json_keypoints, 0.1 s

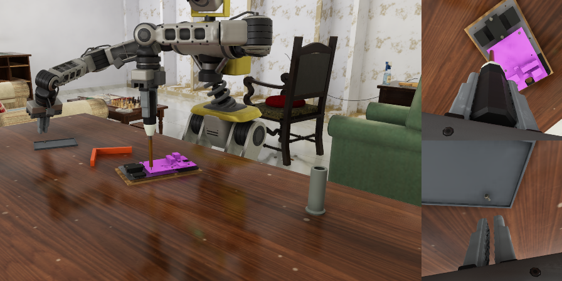R 527 -393 813, -3 -40 -91, 100 -6 0, 8. L 481 165 960, 0 0 -100, -93 -38 0, 34. Base. Camera 1193 1008 1194, -73 -63 -28, -66 75 2
{"right": {"points": [530.0, -344.7, 923.2, 512.9, -392.4, 813.5, 540.7, -394.0, 813.4]}, "left": {"points": [481.4, 164.5, 1079.5, 456.0, 154.3, 959.6, 506.2, 174.9, 959.4]}, "base": [0.0, 0.0, 0.000]}

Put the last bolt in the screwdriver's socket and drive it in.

{"right": {"points": [530.0, -344.6, 922.0, 512.4, -392.1, 812.3, 541.3, -393.7, 812.2]}, "left": {"points": [481.2, 164.3, 1081.0, 471.2, 160.4, 961.0, 490.7, 168.4, 961.0]}}
